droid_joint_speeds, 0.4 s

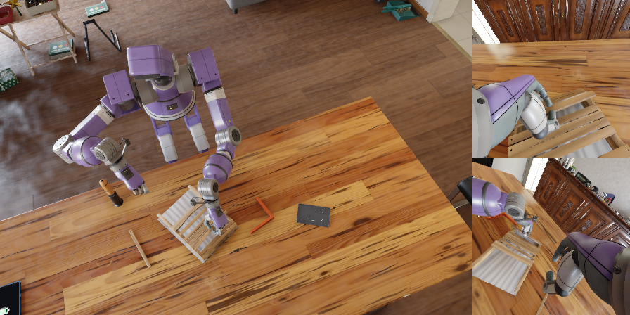R joints 94 64 -42 120 78 -85 24, 482 -224 1082, 0 0 -100, 91 42 0, 13, tips 17 27 107, 17 67 108, 6 43 74, -10 40 66. L joints 77 4 -43 68 17 -76 76, 655 -14 850, 2 -42 -91, -87 -46 19, 3, tips 19 -34 106, 18 -58 107, 6 -45 62, -10 -43 56. Torso joints 418. Base. Camera 1303 -13 2397, -52 12 -84, 34 94 -7

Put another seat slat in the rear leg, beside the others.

[0.00, 0.00, 0.00, 0.00, 0.00, 0.00, 0.00, 0.86, 0.000, 0.000, 0.000, 0.000, 0.000, 0.000, 0.000, 0.000, 0.000, 0.000, 0.000, 0.000, -0.01, -0.03, -0.03, -0.12, -0.02, 0.09, -0.06, 1.00, 0.000, 0.000, 0.000, 0.000, 0.000, 0.000, 0.000, 0.000, 0.000, 0.000, 0.000, 0.000, 0.000, 0.000, 0.000, 0.000]
